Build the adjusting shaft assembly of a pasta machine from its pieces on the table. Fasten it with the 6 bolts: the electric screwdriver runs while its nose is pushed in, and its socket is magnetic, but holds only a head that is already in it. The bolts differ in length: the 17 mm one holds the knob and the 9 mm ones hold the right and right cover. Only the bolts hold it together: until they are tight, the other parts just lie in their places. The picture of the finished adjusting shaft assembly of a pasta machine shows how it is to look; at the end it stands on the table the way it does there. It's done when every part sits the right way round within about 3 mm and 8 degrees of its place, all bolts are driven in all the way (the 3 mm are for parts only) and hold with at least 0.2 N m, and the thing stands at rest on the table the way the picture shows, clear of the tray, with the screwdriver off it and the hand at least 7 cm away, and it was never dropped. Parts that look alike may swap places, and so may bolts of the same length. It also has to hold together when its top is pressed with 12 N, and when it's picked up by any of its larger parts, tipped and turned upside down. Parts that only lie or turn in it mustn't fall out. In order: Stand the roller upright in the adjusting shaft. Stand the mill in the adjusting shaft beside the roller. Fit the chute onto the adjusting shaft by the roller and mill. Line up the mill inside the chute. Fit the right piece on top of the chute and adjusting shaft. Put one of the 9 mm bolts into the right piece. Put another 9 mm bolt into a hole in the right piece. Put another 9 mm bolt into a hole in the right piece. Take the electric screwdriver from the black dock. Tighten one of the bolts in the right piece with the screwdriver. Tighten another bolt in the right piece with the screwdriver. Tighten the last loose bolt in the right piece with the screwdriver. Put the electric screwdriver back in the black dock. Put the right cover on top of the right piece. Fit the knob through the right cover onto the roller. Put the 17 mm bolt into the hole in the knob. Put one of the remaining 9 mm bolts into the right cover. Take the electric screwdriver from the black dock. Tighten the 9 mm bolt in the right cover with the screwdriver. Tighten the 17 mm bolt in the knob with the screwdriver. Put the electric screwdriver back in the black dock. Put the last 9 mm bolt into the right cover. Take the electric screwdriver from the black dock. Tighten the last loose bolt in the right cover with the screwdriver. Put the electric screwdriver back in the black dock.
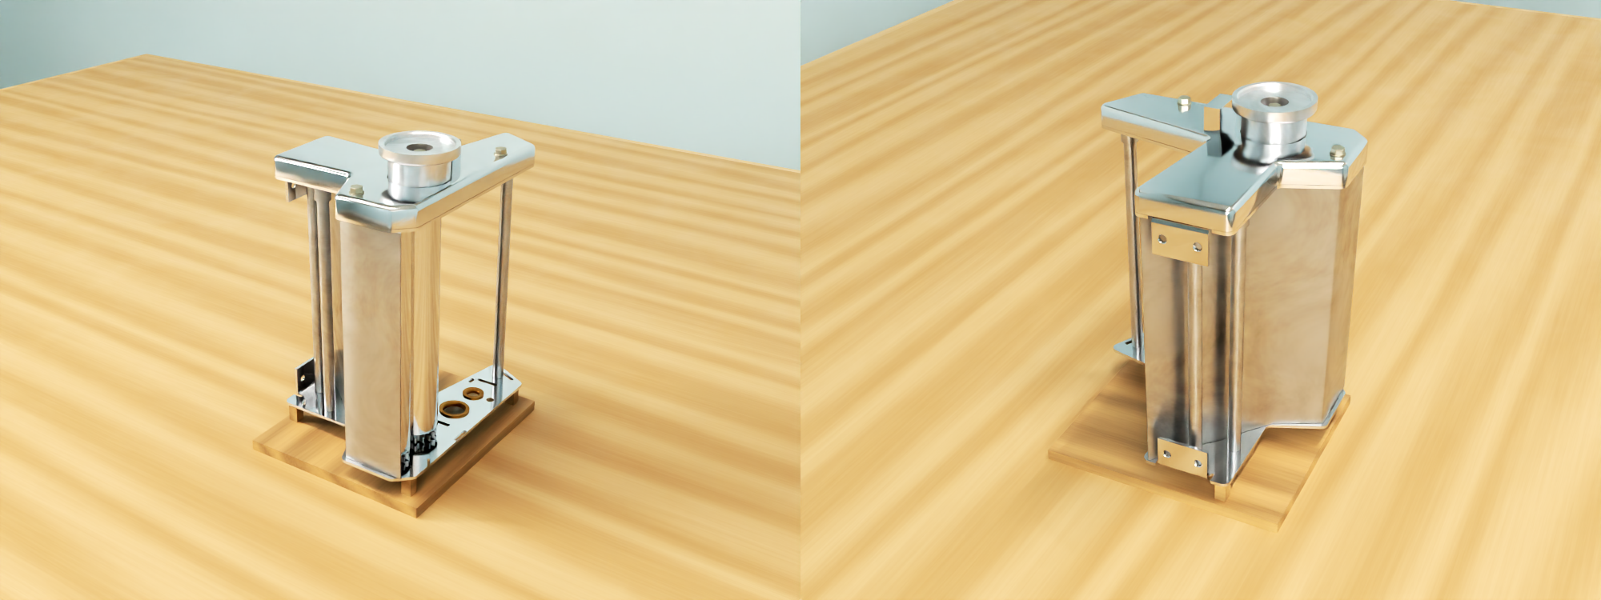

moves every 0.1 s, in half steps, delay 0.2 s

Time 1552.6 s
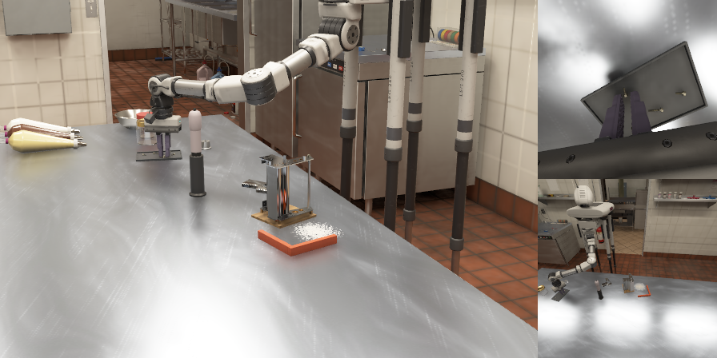C517 R413661822500600500401500513011e491596777

R500506500
R500500500
hold
hold
hold
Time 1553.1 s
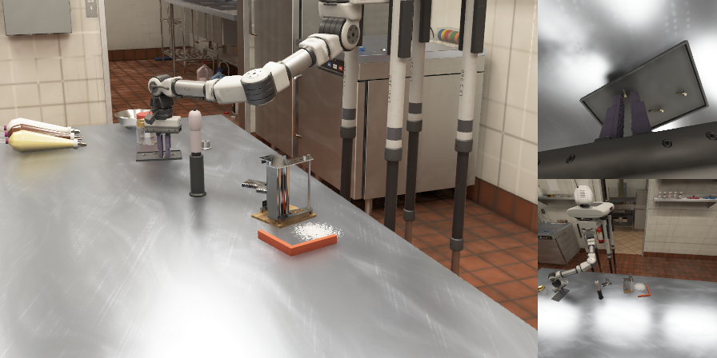C517 R413661823500600500401500513011e491596777

hold
hold
hold
hold
hold
hold
R500502500
hold
R500504500
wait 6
R500504500500500500489
hold
hold
hold
hold
hold
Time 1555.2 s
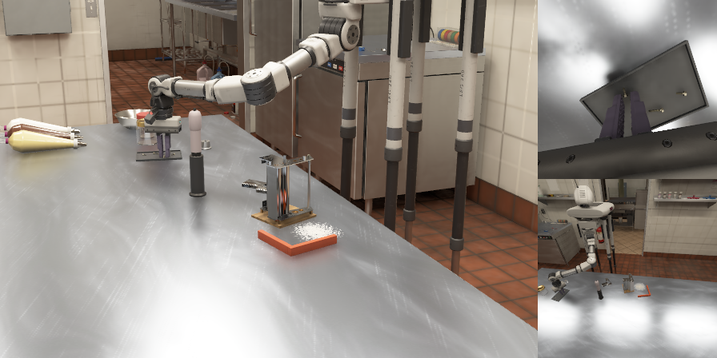C517 R413661823500600500401500513006e491596777

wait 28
R502494498
R504480494500498500500
R513468478496490502500
R532464451490478504500
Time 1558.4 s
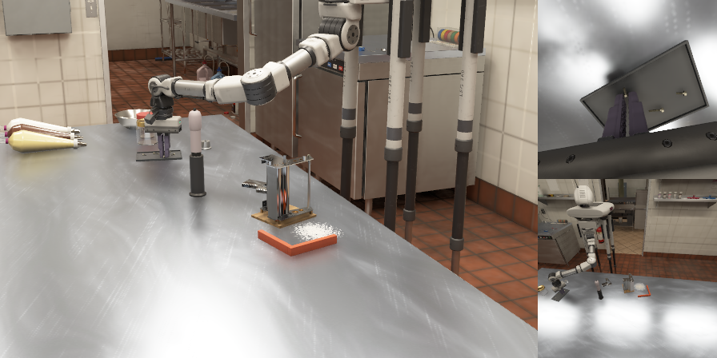C517 R414661823500600500401500513006e491596777

R546468430486466506500
R549472418482456509500
R551474416480448511500e557498454
R553474416480444513500
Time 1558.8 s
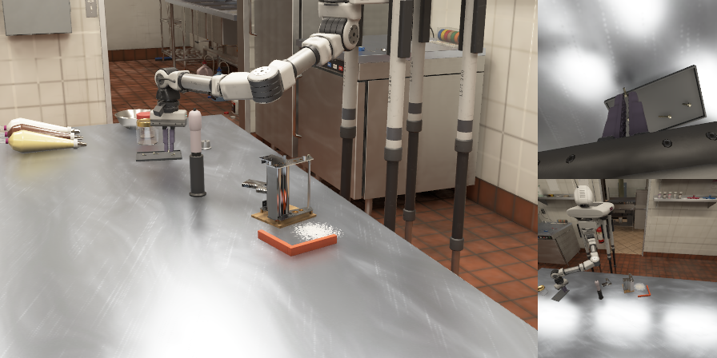C517 R420654813497600493400497498006e498593769

R553474416478442515500
R551476416477440517500
R549476420479442519500e549474464
R547476422479442521500e543452463
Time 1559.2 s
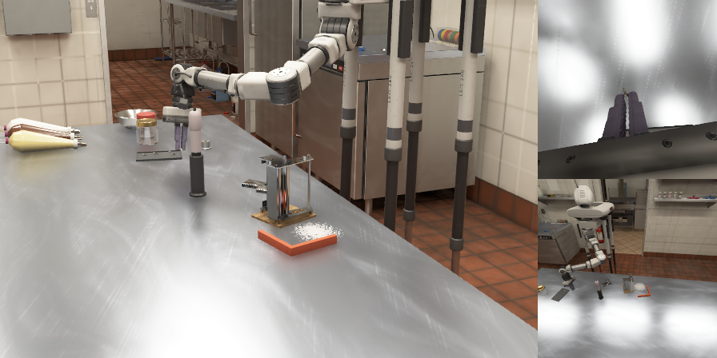C517 R431648795493597477410484460006e511592759

R548474424479442525500e539446467
R548474430479442527500e535438471
R546476432479444527500e531430475
R548476432479446529500e529432479
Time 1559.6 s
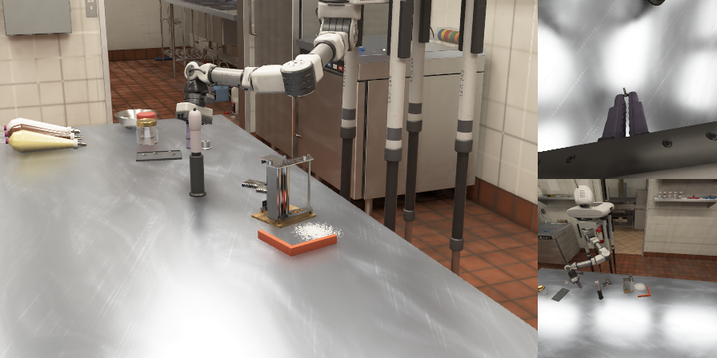C517 R442643778492590458439462430006e521584752

R546478430479446533500e531442483
R544480431479446533500e528448487
R542478433479448535500e522446491
R542478433477450537500e522452493
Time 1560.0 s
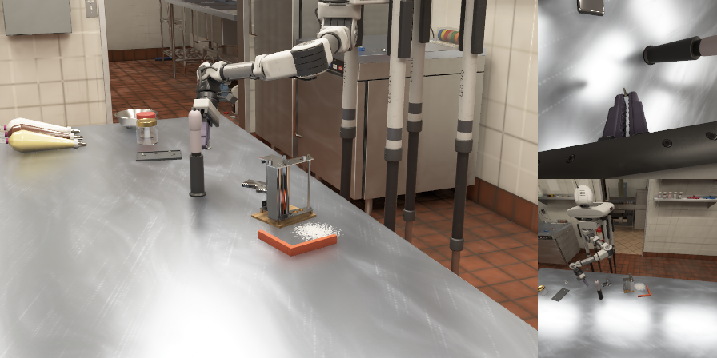C517 R452638763493581441481441421006e528571747

R544476431477452539500e524452495
R548476430477454541500e524450497
R550476430475454541500e524454497
R552474428475456543500e524454499
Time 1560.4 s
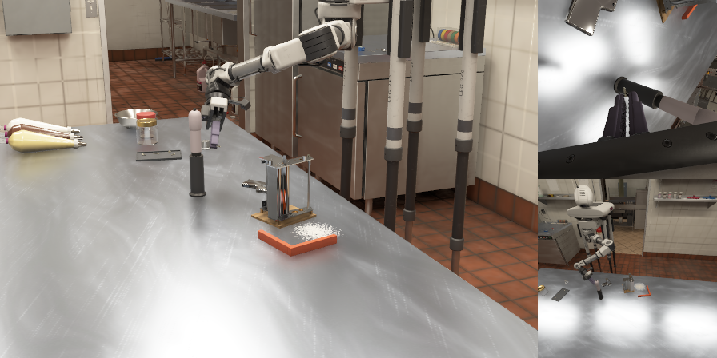C517 R461633749497569427527431433006e533560745

R552474426475458545500e532466499
R553470422475460545500e534468499
R557470420474462547500e542480497
R557470416472466547500
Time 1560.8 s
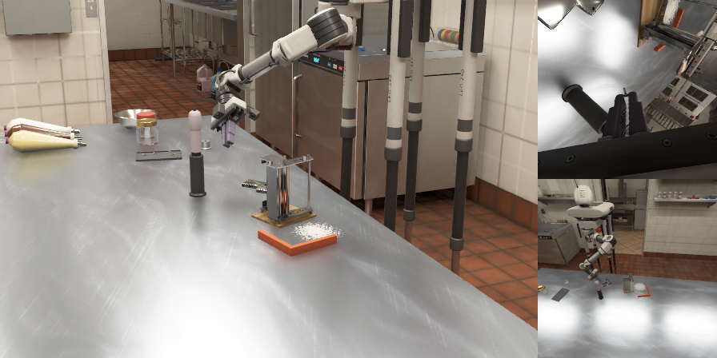C517 R472628733503555416567437461006e539550745

R559474416474468547500e550492498
R559470416475472545500e544478503
R559466416475476541500
R557468416477478539500
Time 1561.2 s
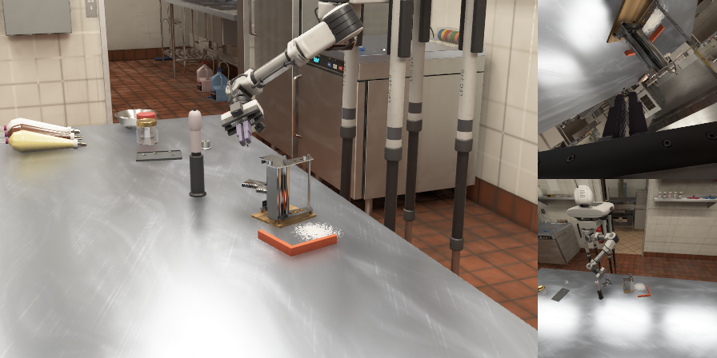C517 R485622715510540409592461493006e549547744

R555474420481482533500
R554480428483486527500
R544490447489492520500e536502503
R527506465492496512500
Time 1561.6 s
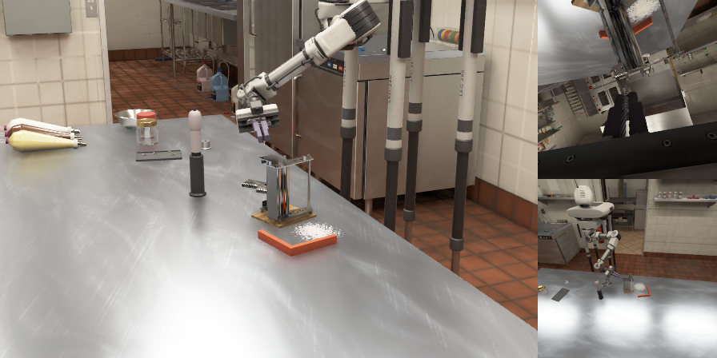C517 R497615697516528405598489513006e561546744

R513510482
R504508494
hold
hold
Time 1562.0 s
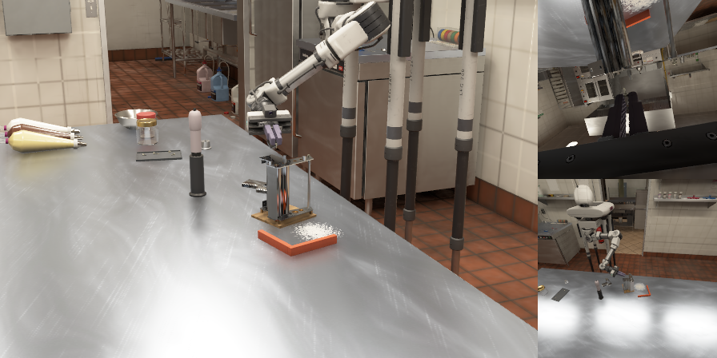C517 R504615689517523404598500518006e566547745

R500500500
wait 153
R496502494
R487504484
R479508479500502502500
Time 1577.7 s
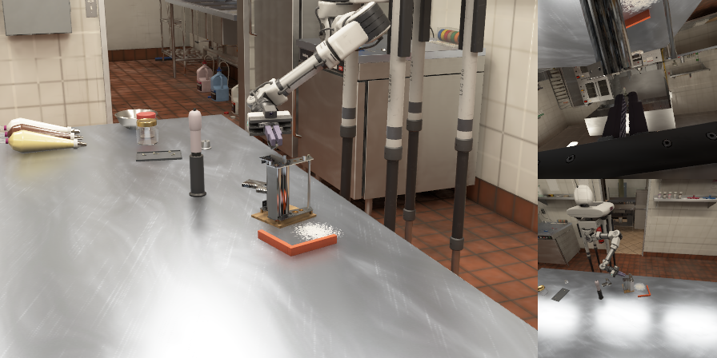C517 R504615688517523404598500518006e566547745

R477510477
R479512479500502500500
R485516484
R492516492500502500500
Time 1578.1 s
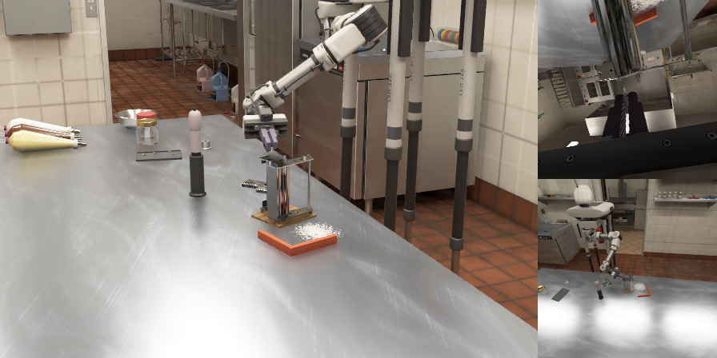C517 R500616684516524404599500517006e564550744

hold
R500502500
hold
hold
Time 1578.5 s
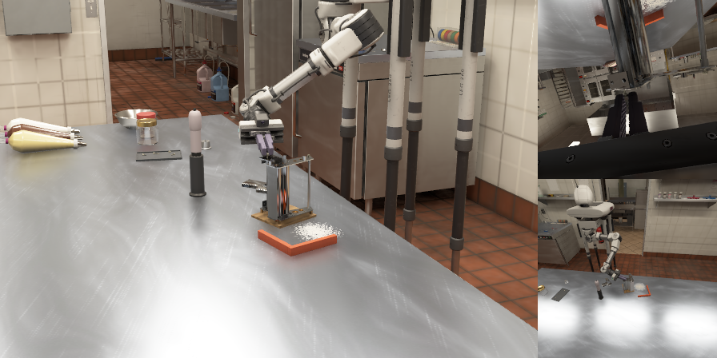C517 R498619682515523404599500516006e562552743

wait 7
R500502500
hold
R500504500
R500504500
R500506500
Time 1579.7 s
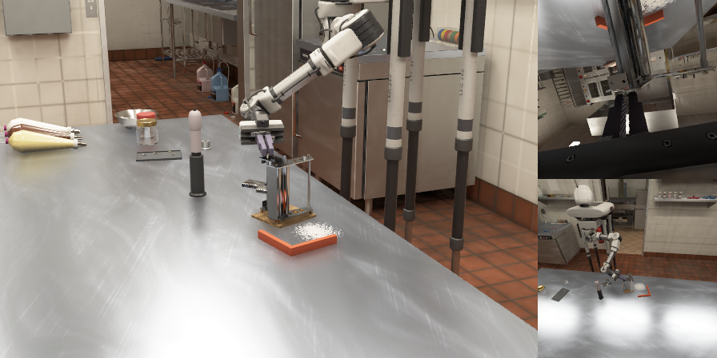C517 R498620682515524404599500516006e562552743

R500506500
R500500500
hold
hold
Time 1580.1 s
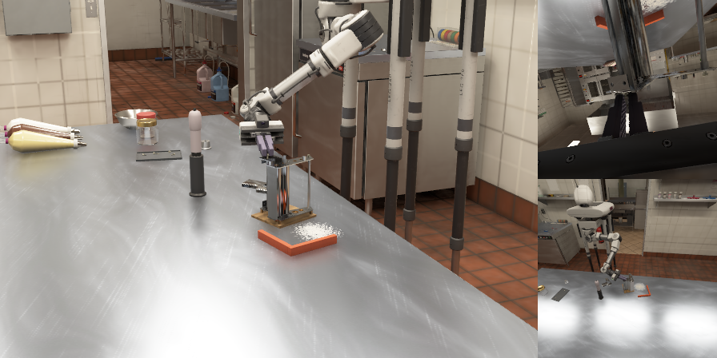C517 R498620682515523404599500516006e562553743

hold
hold
hold
hold
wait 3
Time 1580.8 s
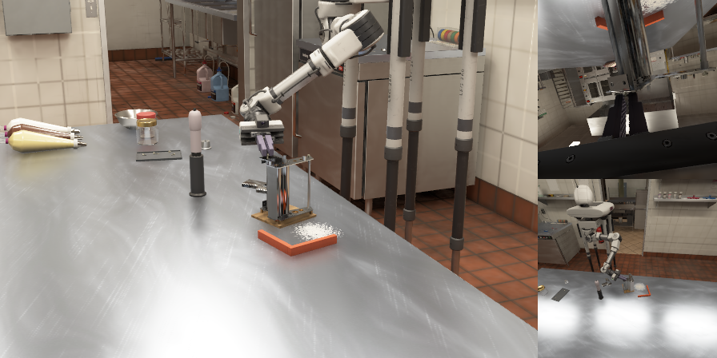C517 R498620682515524404599500516006e562553743

R500502500
R500504500
hold
hold
hold
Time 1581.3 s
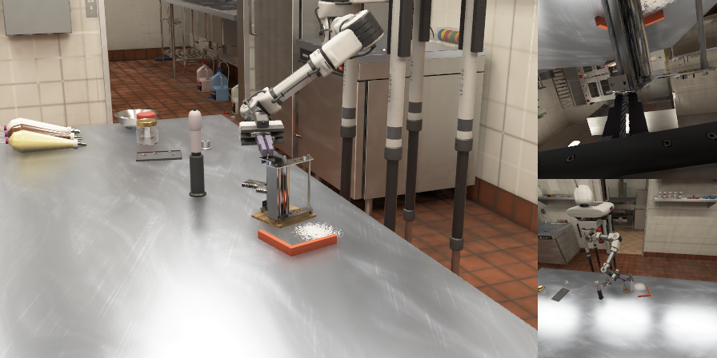C517 R498620682515523404599500516006e562553743

hold
hold
hold
hold
hold
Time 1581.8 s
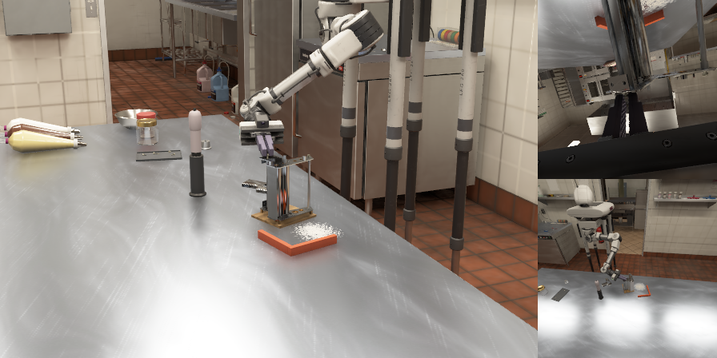C517 R498620682515523404599500516006e562553743

hold
hold
hold
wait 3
R500504500502500500500
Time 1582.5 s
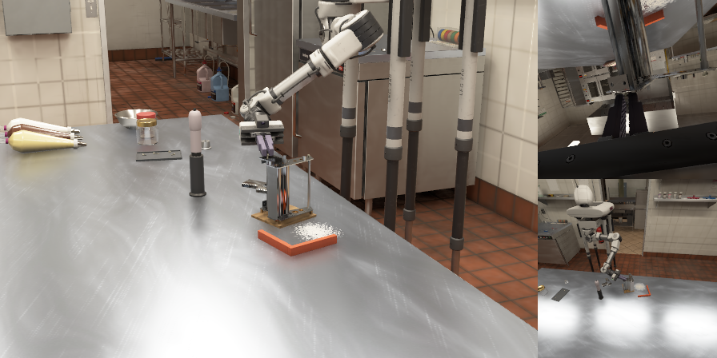C517 R498620682515523404599500516006e562553743

R502502500
hold
hold
R502502500
hold
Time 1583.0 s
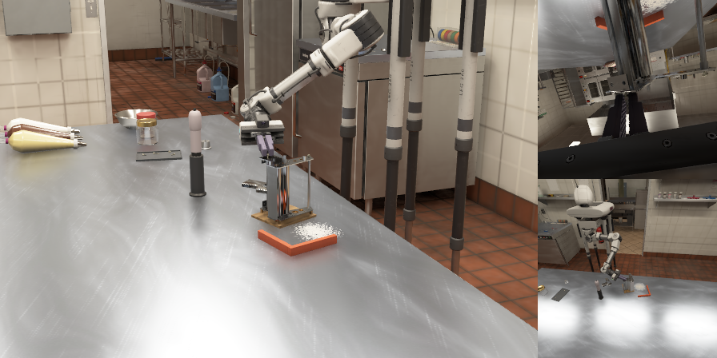C517 R498620682515524404599500516006e562553743

R502502502
hold
R500502502
R498502502
R496502500
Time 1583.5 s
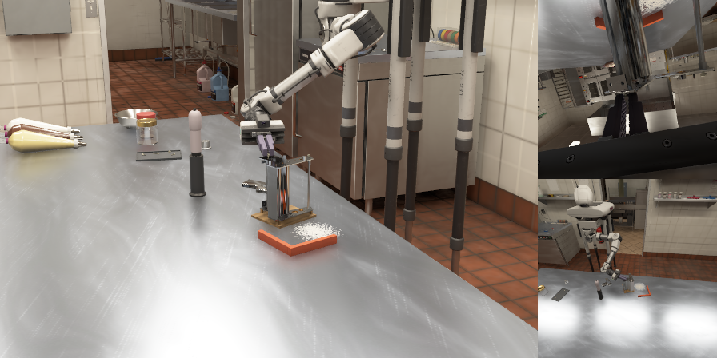C517 R499620682515524404599500516006e562552743

R496502498
R498502496
hold
R502502498
hold
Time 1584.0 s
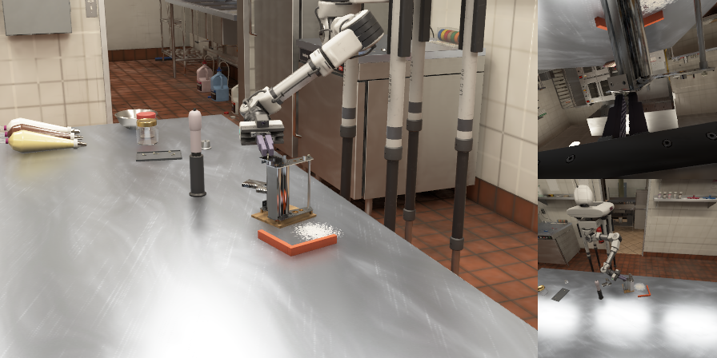C517 R498620682516524404599500516006e562553743

R504502500
hold
R502502502
R500502504
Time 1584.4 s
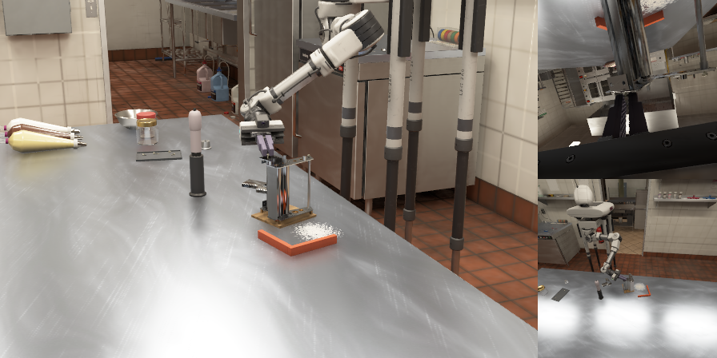C517 R498620682515524404599500516006e562553743

R498502502
R496502500
R496502498
hold
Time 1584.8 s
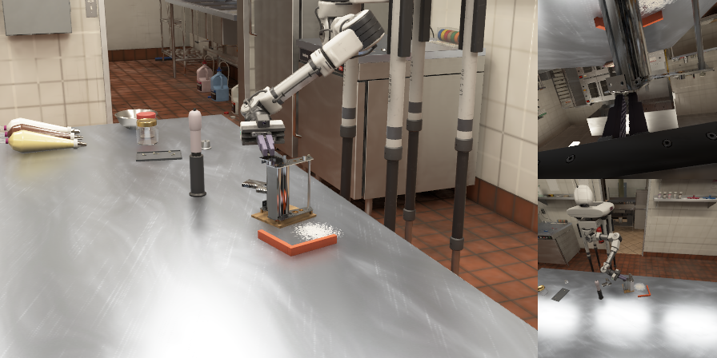C517 R499620683516523404599500516006e562553743

R500502498
hold
hold
hold
hold
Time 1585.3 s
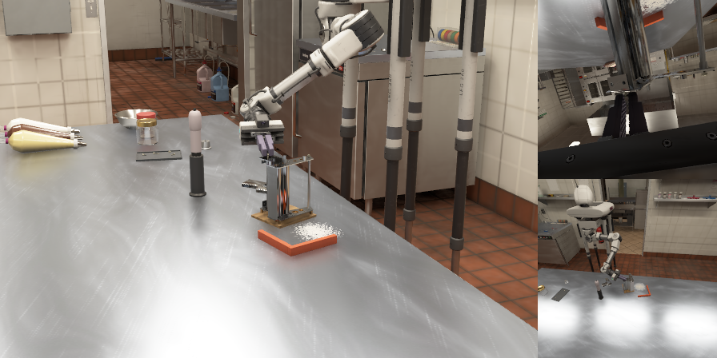C517 R498620682515524404599500516006e562553743

Re524534499
hold
hold
hold
hold
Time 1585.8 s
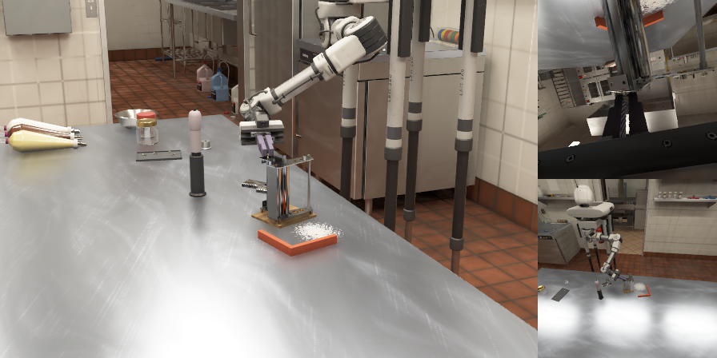C517 R498620682516524404599500516006e565557743

hold
R502502500
hold
hold
R500500502
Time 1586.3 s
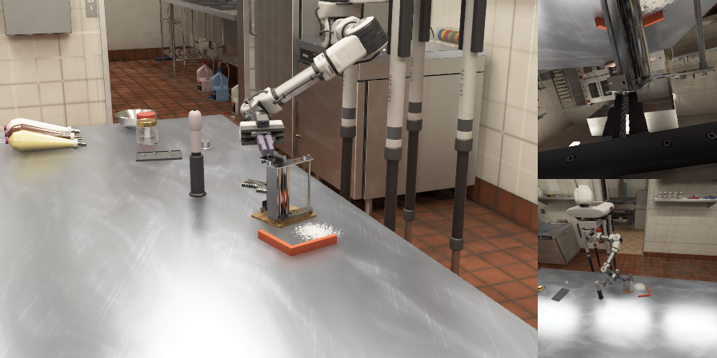C517 R498620682515524404599500516006e565557743

hold
R498502500
hold
R496502498
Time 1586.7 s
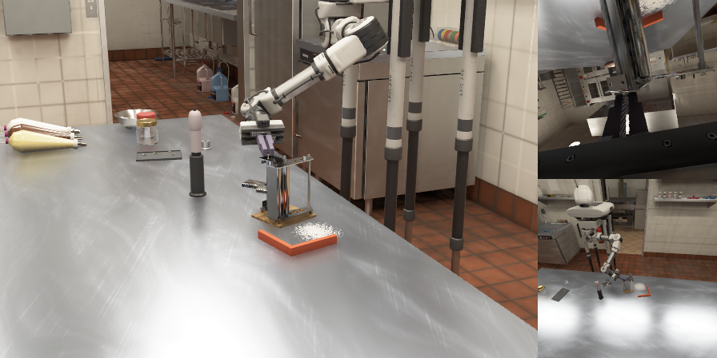C517 R499620683516524404599500516006e565557743

R498502496
R500502496
R502502496
R504502498
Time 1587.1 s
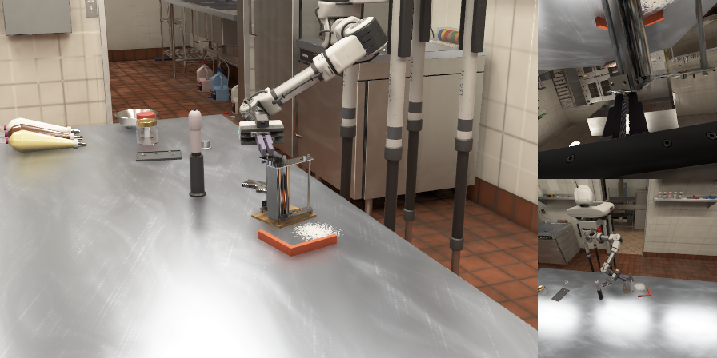C517 R498620682516524404599500516006e565557743

R504502500
R504500504
R502500504
R498500504
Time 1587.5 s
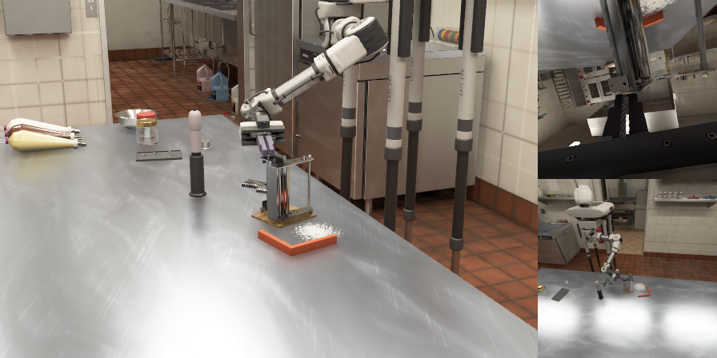C517 R499620682515524404599500516006e565557743

R496502504
R494502504
R494502502
R496502500
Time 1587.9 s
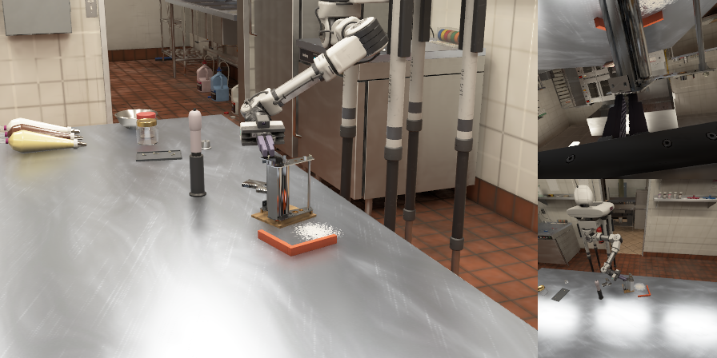C517 R499620682516523404599500516006e565557743

R498502498
R500502498
hold
R502500502
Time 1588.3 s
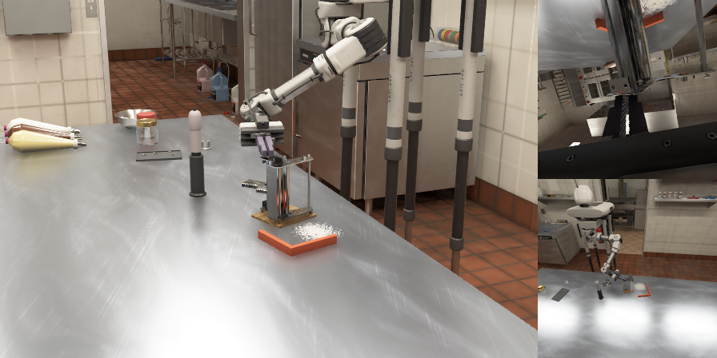C517 R498621682516524404599500516006e565557743

R502500502
hold
hold
hold
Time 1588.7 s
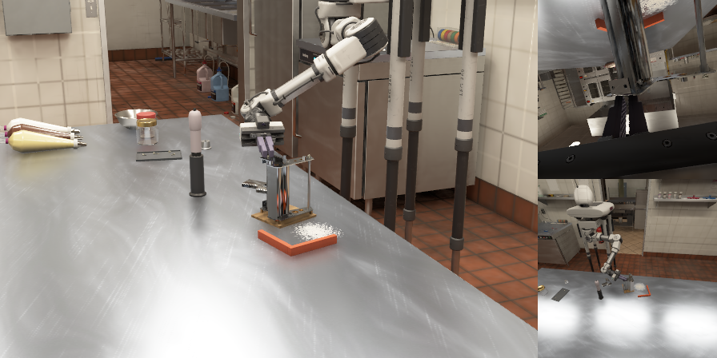C517 R498621682515524404599500516006e565557743

hold
hold
hold
hold
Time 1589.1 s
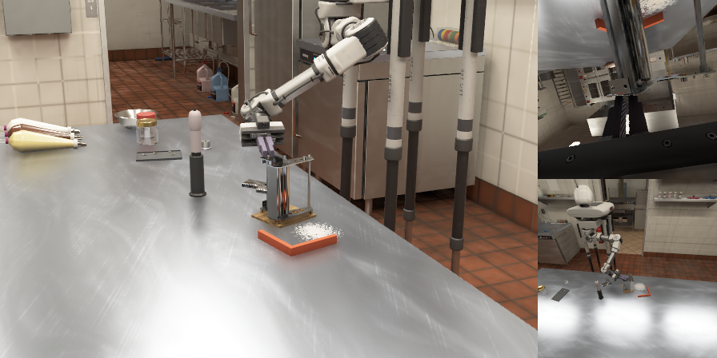C517 R499621682515524404599500516006e565558743

hold
hold
hold
hold
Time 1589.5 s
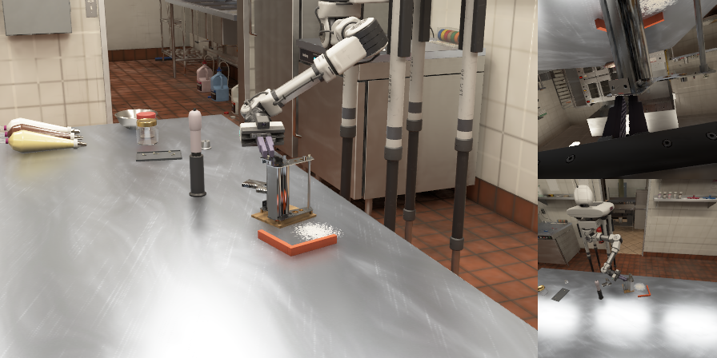C517 R499621682515524404599500516006e565558743

R500502500
R500504500
hold
hold
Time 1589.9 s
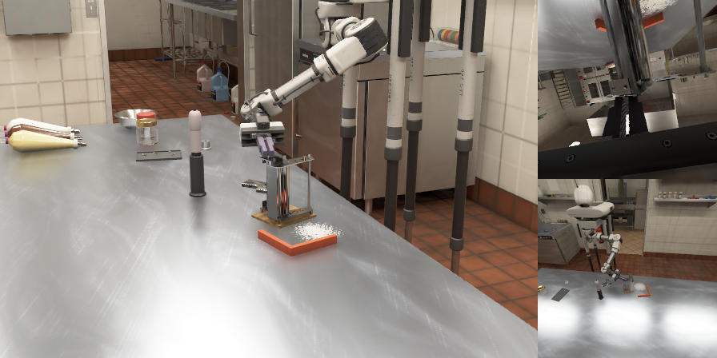C517 R499621682515524404599500516006e565558743

hold
hold
hold
hold
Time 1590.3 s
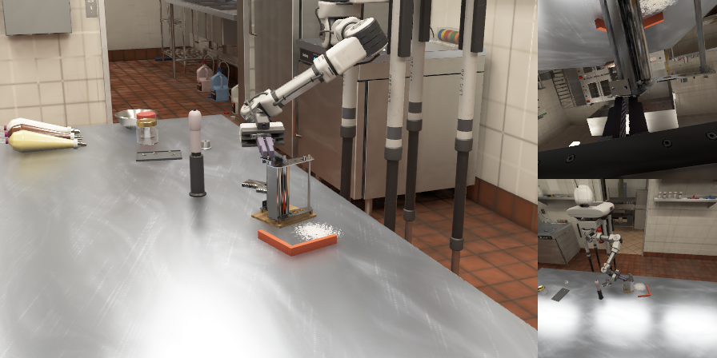C517 R499621682515523404599500516006e565558743

hold
hold
hold
hold
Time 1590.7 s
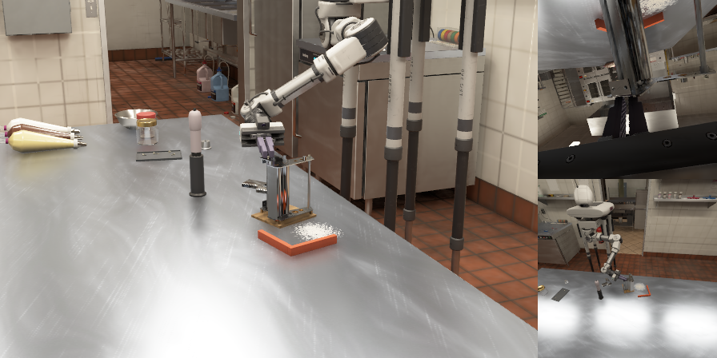C517 R499621682515523404599500516006e565558743

hold
hold
hold
hold
